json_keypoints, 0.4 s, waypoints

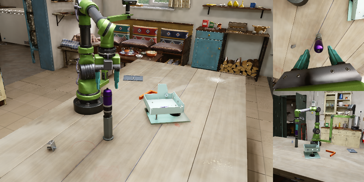R 237 -193 1015, 0 -1 -100, 80 59 -1, 62. Camera 668 -895 1361, -36 84 -41, 91 41 4
{"arm": {"points": [237.6, -191.8, 1134.9, 204.5, -217.5, 1015.3, 270.1, -169.0, 1014.6]}}

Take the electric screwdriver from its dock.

{"arm": {"points": [239.3, -191.9, 1097.2, 208.6, -215.8, 977.6, 269.4, -170.9, 976.9]}}
